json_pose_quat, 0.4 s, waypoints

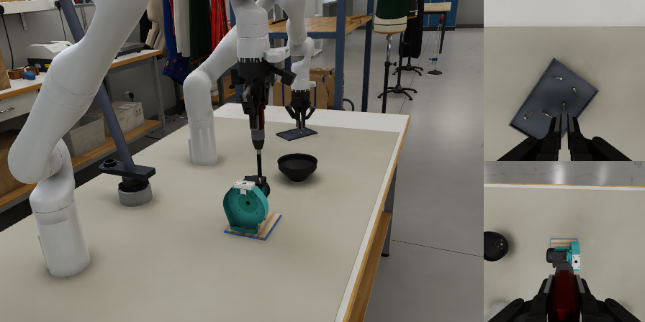R 432 -14 305, 0 1 -100, 3 -100 -1, 30. L 312 698 55, 0 0 -100, 100 0 0, 8. Camera 821 -890 605, -41 82 -39, 90 42 -6
{"right": {"position": [0.432, -0.014, 0.305], "rotation": [0.003, -1.000, -0.013, -0.002], "gripper": 0.030}, "left": {"position": [0.312, 0.698, 0.055], "rotation": [0.002, 0.708, 0.706, 0.001], "gripper": 0.008}}

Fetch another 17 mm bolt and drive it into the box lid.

{"right": {"position": [0.432, -0.014, 0.303], "rotation": [0.004, -1.000, -0.013, -0.001], "gripper": 0.000}, "left": {"gripper": 0.009}}
